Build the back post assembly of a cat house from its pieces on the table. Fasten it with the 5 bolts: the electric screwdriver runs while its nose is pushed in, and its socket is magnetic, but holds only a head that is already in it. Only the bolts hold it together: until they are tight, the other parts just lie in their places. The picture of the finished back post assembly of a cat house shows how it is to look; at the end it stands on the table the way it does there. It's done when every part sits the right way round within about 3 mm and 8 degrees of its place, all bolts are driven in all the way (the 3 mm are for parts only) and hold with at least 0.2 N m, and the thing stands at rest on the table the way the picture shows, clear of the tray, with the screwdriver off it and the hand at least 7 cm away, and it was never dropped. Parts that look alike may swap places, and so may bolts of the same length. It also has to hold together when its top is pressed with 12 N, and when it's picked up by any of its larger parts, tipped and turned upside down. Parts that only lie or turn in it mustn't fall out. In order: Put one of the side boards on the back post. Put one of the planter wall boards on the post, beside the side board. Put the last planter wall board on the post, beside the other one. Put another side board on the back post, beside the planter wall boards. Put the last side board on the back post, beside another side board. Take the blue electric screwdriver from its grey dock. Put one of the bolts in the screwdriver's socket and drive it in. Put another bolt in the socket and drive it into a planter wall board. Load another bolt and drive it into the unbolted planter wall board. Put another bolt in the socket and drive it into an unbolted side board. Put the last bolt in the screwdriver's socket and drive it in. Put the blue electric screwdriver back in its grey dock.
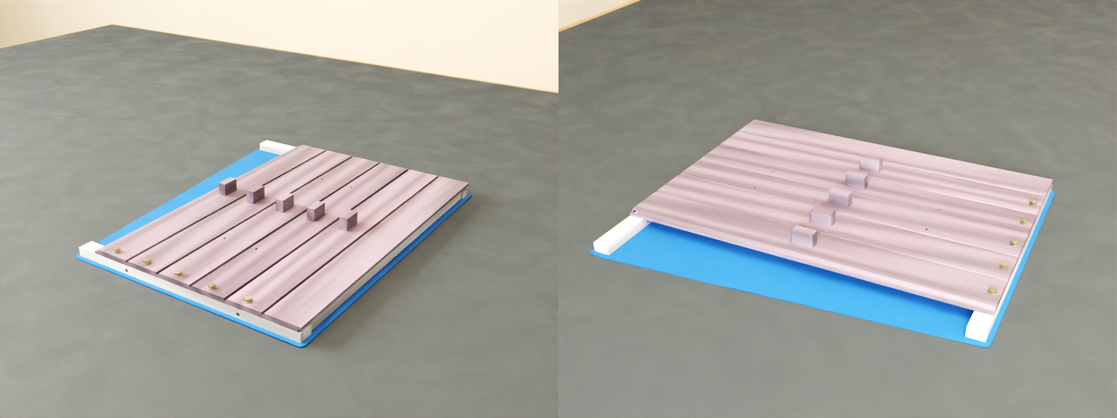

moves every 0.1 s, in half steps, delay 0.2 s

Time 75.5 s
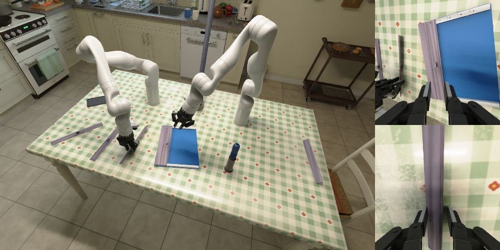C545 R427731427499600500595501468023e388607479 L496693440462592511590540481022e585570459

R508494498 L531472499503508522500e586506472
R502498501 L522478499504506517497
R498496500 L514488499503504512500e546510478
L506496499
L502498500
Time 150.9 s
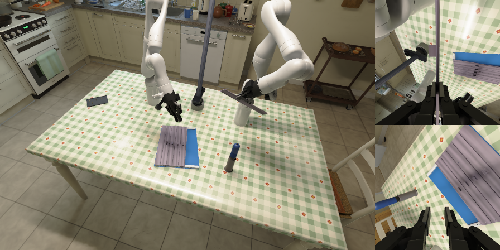C545 R494685444540582458444558559024e465564533 L568652453454574548483546413003e596562484

L416558453524476496500
L422564453523478494500
L426566452523480494500
L428566450525480494500
L427566446525480492500
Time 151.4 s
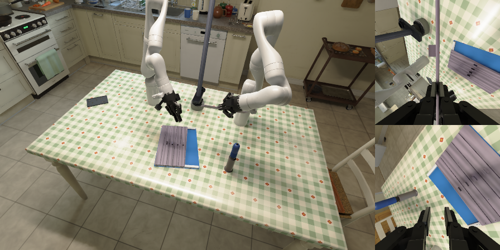C545 R494685444540582458444558559024e465564533 L545665443447564556504567426003e581571460

L425568448525480492500
L424568451525482492500
L428568450525482492500
L428566450525482492500
L426566450525482494500
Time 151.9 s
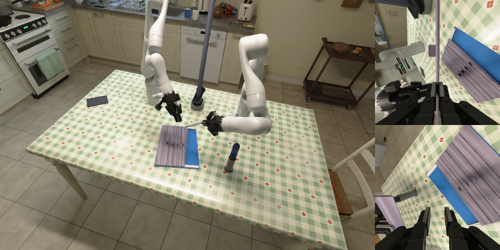C545 R494685444540582458444558559024e465564533 L526682431443555561520581445003e565588438

L424560459523486494500
L418546477517488496500
L418528494510492498500
L429514505
L447504509e471504517
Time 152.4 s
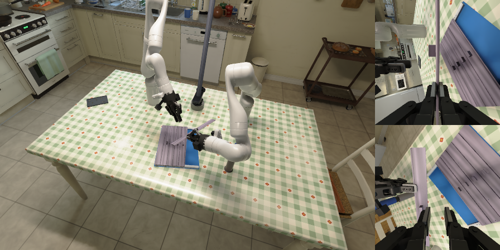C545 R494685444540582458444558559024e465564533 L505696422439546564531589466003e555606426

L465500509
L481502507
L492500500
L498500500
L500500500
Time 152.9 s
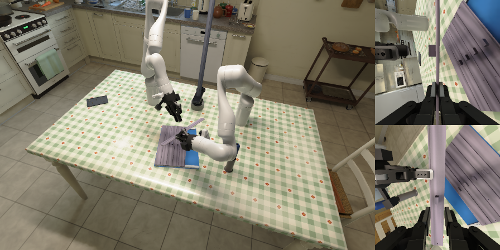C545 R494685444540582458444558559024e465564533 L495697424438546564532589467003e550607428

hold
hold
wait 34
R500502500
R505510497503500503500
R512520491505500505500
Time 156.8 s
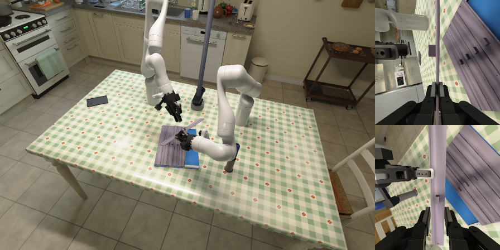C545 R494685444540581458444558559024e465564533 L495697424438546564531589466003e550607428

R518528483508500506500
R518536481508500508500
R518534481506500507500
R515530486503500503500
R510524489500500502500
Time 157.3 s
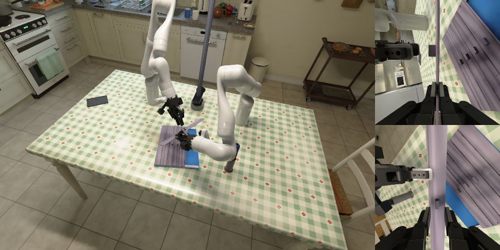C545 R497691440535586463441551562024e478569526 L495697424438546564532589466003e550607429

R508518492
hold
hold
hold
R500500500500500500476
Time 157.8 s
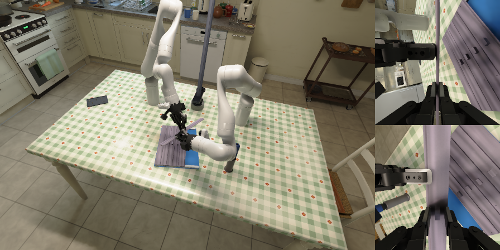C545 R500696438534587463440550563024e482571522 L495697424438546564531589466003e550607428

hold
hold
hold
hold
hold
hold
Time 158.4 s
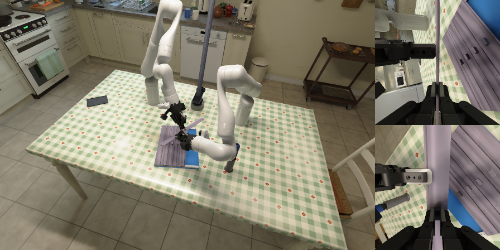C545 R500696438534587463440550563007e482571522 L495697424438546564531589466003e550607428

hold
hold
hold
hold
L500500500500500498514
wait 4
L507496494
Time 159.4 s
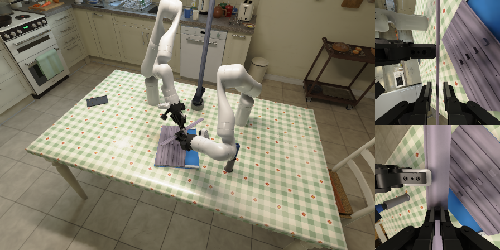C545 R500696438534587463440550563007e482571522 L495697424439547564532588466020e550607429

L513490486
L526482471
L536474462
L541474457
L536476462
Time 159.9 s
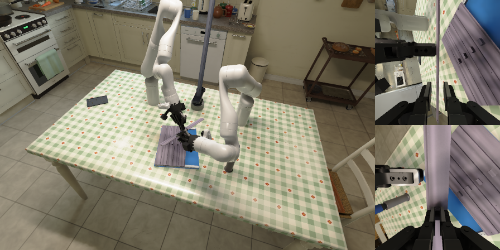C545 R500696438534587463440550563007e482571522 L500694418438547563532588466020e554606427

L525482475
L517488484
L506494492
hold
hold
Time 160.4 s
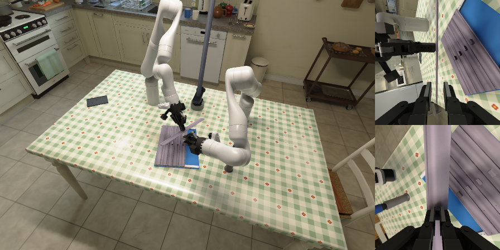C545 R500696438534587463440550563007e482571522 L506689412438547563532588466020e558606424

hold
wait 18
L502496500497502503500
L508490498489506507505
R502502501500496502500 L517480496475516515500e525470510
R507506502502490508500 L526470496460524522504
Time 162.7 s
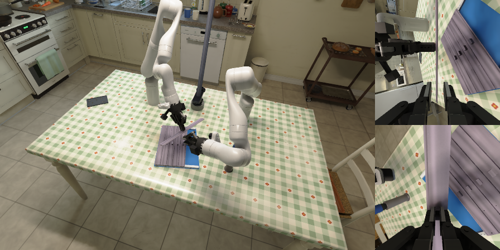C545 R500696438534587463440550563007e482571522 L506689412439547563531588464020e559605424

R513516501504480517500 L534460496451532527500e555442523
R517524502507470527500 L536454497448538530500e574436525
R521532503510460533500 L540454494445542528500e584440524
R523534502513454536500 L538454495445544528504e582446525
R525536502517452535500 L537456493445546528500e582456525
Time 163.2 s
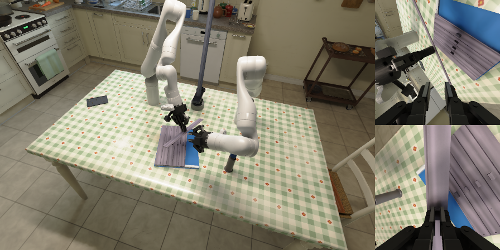C545 R503699438527592472424538552007e492576520 L514680411443557559498570429024e574591429

R527534501519450534500 L537460491447546526506e580464521
R526544504520452530500 L537466491449548525500e575472519
R523554502520456524500 L537472493450550523500e572480515
R515562501516470517500 L538480495452554522500e568486510
R508564500508484508500 L536486495454556522504e565492506
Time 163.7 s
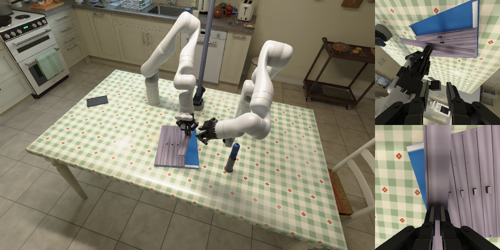C545 R510709439505600494401506516007e509591510 L524670409450571550450524417030e595583435

R502558501 L537494493455556519500e566498502
R502544501 L537500493457556517500e567504498
R501530498 L537502493457558517500e565510494
R500526500 L538502495459560516504e564516490
R500520500 L536500495462560514500e561520487
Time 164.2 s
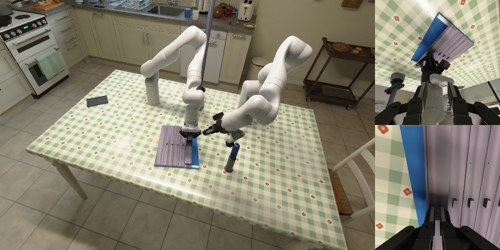C545 R512723438500600500400500505007e515600504 L534668407460582541414482451034e612582435

R500512500 L534500496466558511500e554522486
R500508500 L534500496467556508500e545520489
L533500494469558508500
R500502500 L532502496471560507503e528510497
L534502496470562505500e528510497
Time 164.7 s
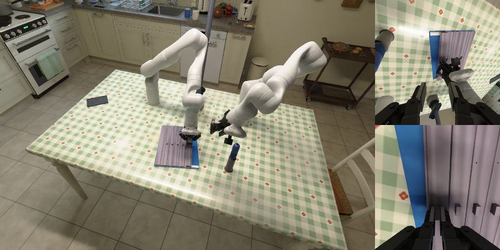C545 R512728438500600500400500505007e515601502 L543668405470590531407465511038e626587433

L534502496472562505503
L534500496474562502500e526514496
L536502495475562500500
L534502496475564500500e527518491
L535500493477564499503
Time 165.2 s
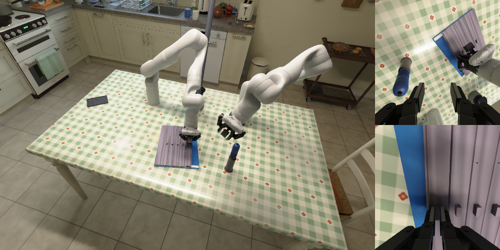C545 R512728438500600500400500505007e515601502 L552669404480596521431471567044e633590432

L535500493479564497500e523524484
L533498494480564495500
L533502494482564494500e516520488
L532500494484564492500
L532502494485558491503
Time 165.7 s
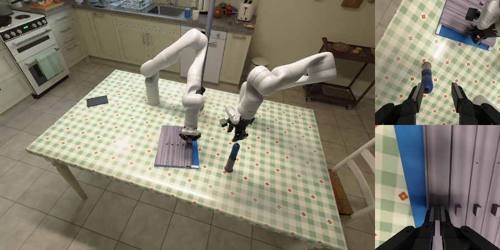C545 R512728438500600500400500505007e515601502 L561668402491599509481489598047e639595429

L523500494490548492500
L520500497494536493500
L510500500495524495500e502508493
L506500500497512497500
hold
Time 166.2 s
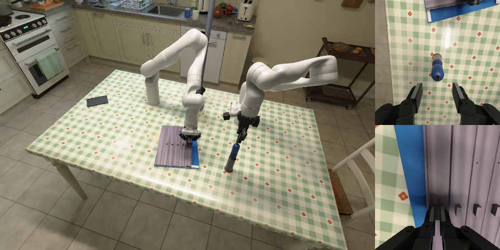C545 R512728438500600500400500505007e515601502 L567668401499600501525499597050e641597428

hold
L500500500500500500500
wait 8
R500502502
R499506502
R499508502
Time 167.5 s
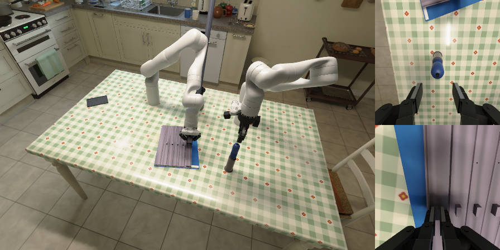C545 R512728438500600500400500505007e515601502 L568669401500600500528500596050e641597428

R500506500
hold
R500502498500498500515
R500502498500498502506
hold
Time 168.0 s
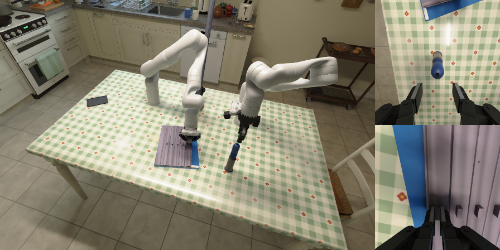C545 R512729439500600500400500505007e516602502 L568669401500600500528500596050e641597428

R500500500500500500500
hold
hold
hold
hold
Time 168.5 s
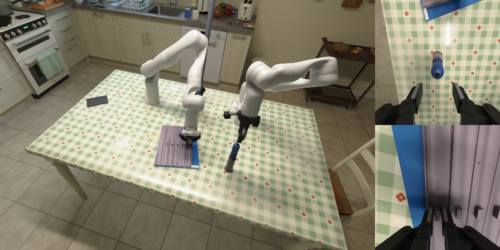C545 R511729438499600500400499505013e516602502 L568669401500600500528500596050e641597428

R496500501
hold
R496502501
R498502499
R496502499
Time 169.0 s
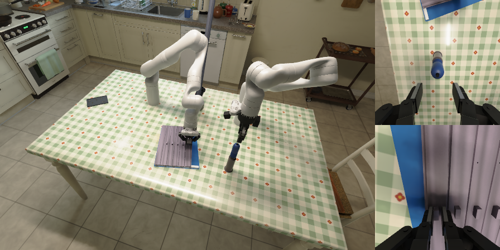C545 R511730439499600500400499505013e516602502 L568669401500600500528500596050e641597428

hold
R498500500500500500504
hold
R502498501
R504498501500500500496
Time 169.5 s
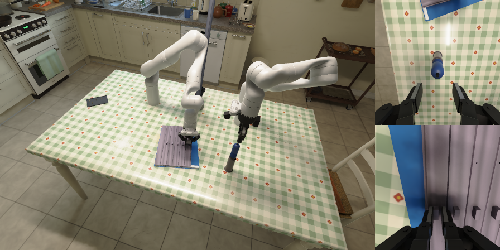C545 R510730438499600500400499505018e515602501 L568669401500600500528500596050e641597428

hold
hold
hold
hold
hold
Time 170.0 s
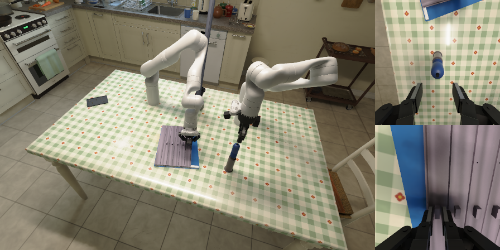C545 R511730439499600500400499505014e515602502 L568669401500600500528500596050e641597428

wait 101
R500500500500500500504
R500492500 L500508500
R500480500e500494508 L500518500
R500454500 L500538502
R497432505500502500500 L500554502
R476420502500510500500 L500560500
R448428505502520500500 L500556500
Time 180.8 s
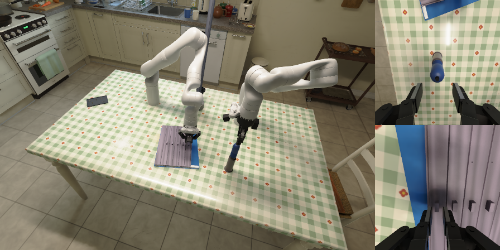C545 R511721439500600500400500505018e513597505 L568676401501600500528499596050e642600426

R419452506502530500500e469468510 L500552500e508524484
R401478508500536500500 L500548502
R393498510500538502500 L500546502
R389498509500540502500 L498540500
R392500512500540500500 L500534500
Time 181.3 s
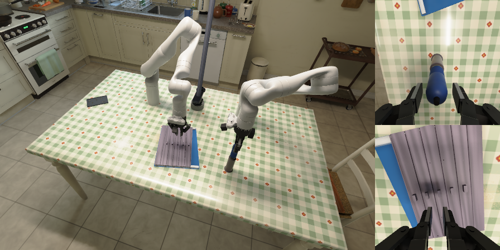C545 R490710441500600500405500531018e505589507 L568689401501600500528499596050e644605422

R392500512500540500500e470490479 L500522500500500500460
R390502515500540502500 L500510500500500500460
R386502514500540502503 L500504500500500500460
R388502513500540500503e462498464 L500500500500500500460
R393502516500540500503
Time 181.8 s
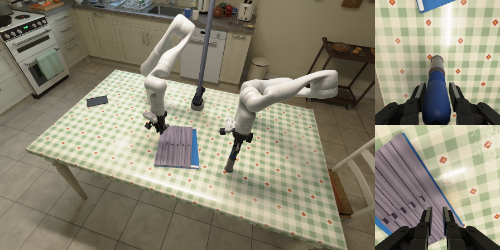C545 R460710445500600500423500563018e495586500 L568695401501600500528499596033e644607421

R397500526500542500503 L502500500500500500500
R396496536500544500503e461494475
R401496547500542502503
R405500557500542502497
R408502560500544500500
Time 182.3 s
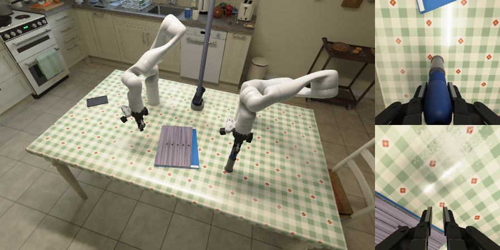C545 R433710453500600500452500588021e485585492 L568695401500600500529500596033e644607421

R406502562500546500500e452496475
R408500562500544502500 L500500500
R410502561500544502500
R410502560500544500500e436506466
R409504564500544500500
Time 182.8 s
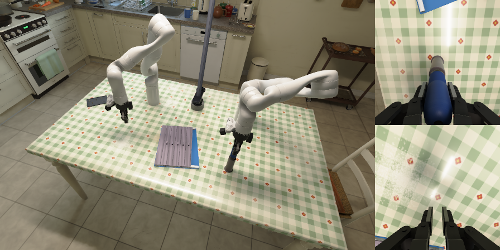C545 R409710470500600499490501600015e471583486 L568695401500600500528500596033e644607421

R406504562500544500503
R408502560500544500500e421516464
R412500559500544502496
R415500564500544502500
R423500573500542500500
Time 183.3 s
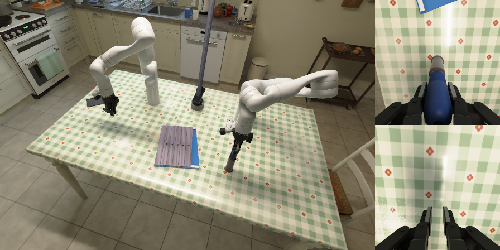C545 R385711486500600499530501595018e450586477 L568695401500600500528500596033e644607421

R431500579500542500500
R441500585500542500500e417512498
R445498592500540500500
R445498594500538500500
R443500595500540502500
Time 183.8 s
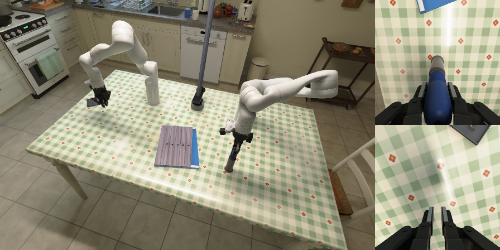C545 R368711508500600499564501577013e427589476 L568695401500600500528500596033e644607421

R445500592500540500503e407522515
R445500594500540500503
R443500593500538500503
R445500592502538500495
R448510583500536500500
